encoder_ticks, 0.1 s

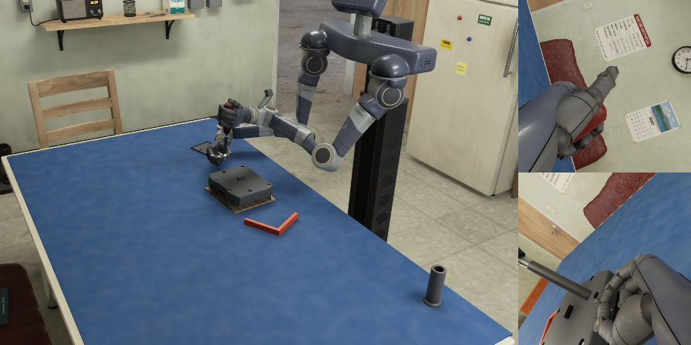R joints 30 14 -6 72 86 -79 -3, 508 -152 839, -3 100 -8, 100 3 -6, 0, tips 18 40 106, 19 52 108, 7 45 62, -10 43 56, -22 42 51. L joints -23 41 -52 74 109 78 9, 558 -133 1069, 79 -48 37, -54 -84 6, 0, tips 69 -93 79, 21 -46 89, 5 -35 79, -11 -29 65, -27 -39 72. Torso joints 529. Base. Camera 1361 1496 1728, -46 -76 -45, -86 51 2
2391,2205,1979,2867,3030,1153,2009,0,18,40,106,19,52,108,7,45,62,-10,43,56,-22,42,51,1790,2516,1455,2890,3285,2938,2146,0,69,-93,79,21,-46,89,5,-35,79,-11,-29,65,-27,-39,72,529,0,0,2048

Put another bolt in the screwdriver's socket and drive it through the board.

2391,2205,1979,2867,3030,1152,2009,0,20,60,91,24,32,92,7,45,62,-10,43,56,-22,42,51,1775,2524,1466,2879,3291,2960,2131,0,65,-95,80,22,-45,85,5,-37,73,-11,-32,61,-27,-39,69,529,0,0,2048
